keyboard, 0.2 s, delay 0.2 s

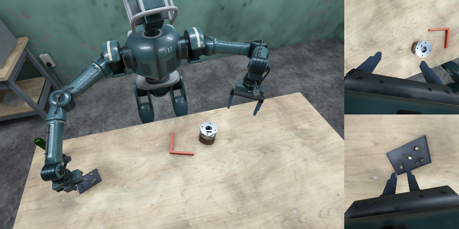R -495 856 227, 0 100 0, 91 0 41, 28. L 283 640 498, -10 97 -24, -92 1 39, 104. Base. Camera 907, -4 80 60, 100 5 0

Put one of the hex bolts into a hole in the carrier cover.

R> d1 f9 x9
